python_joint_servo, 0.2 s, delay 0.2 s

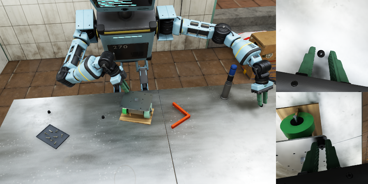R joints 91 23 -51 114 73 -98 -4, 466 -26 135, 8 43 -90, -98 18 0, 14. L joints 112 74 -97 52 -81 51 -4, 540 739 28, 40 15 -91, 34 -94 0, 27. Torso joints 337. Base. Camera 1383 -7 948, -74 3 -67, 7 100 -3
right.servo_j([1.585, 0.402, -0.883, 1.993, 1.271, -1.703, -0.064])
right.gripper.move(0.014)
left.servo_j([1.963, 1.298, -1.687, 0.909, -1.421, 0.891, -0.067])
left.gripper.move(0.027)
torso.move(0.337)
base.move(0.000, 0.000, 0.000)

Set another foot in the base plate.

right.servo_j([1.582, 0.405, -0.883, 1.993, 1.270, -1.701, -0.068])
right.gripper.move(0.000)
left.servo_j([1.933, 1.284, -1.686, 0.887, -1.400, 0.866, -0.083])
